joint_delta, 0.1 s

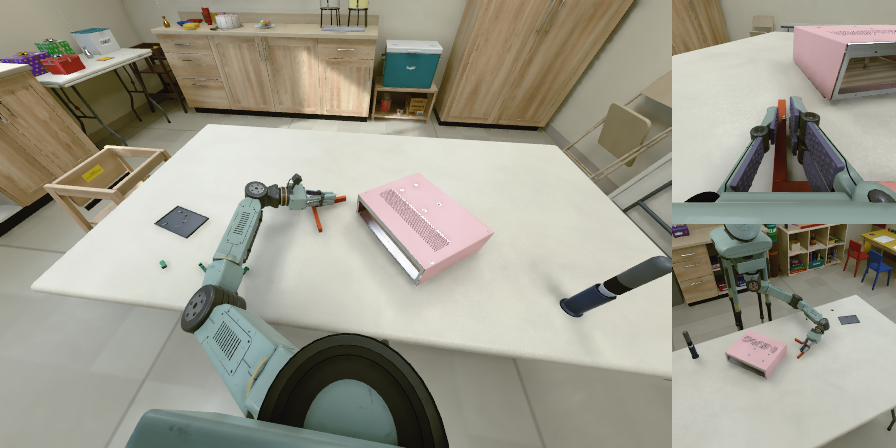R joints -70 60 75 72 50 70 81, 824 115 35, 39 -88 -26, -91 -41 0, 13. Torso joints 606. Base. Camera 233 11 573, 65 9 -75, 13 -99 0

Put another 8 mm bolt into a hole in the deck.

R500500500500500500501497
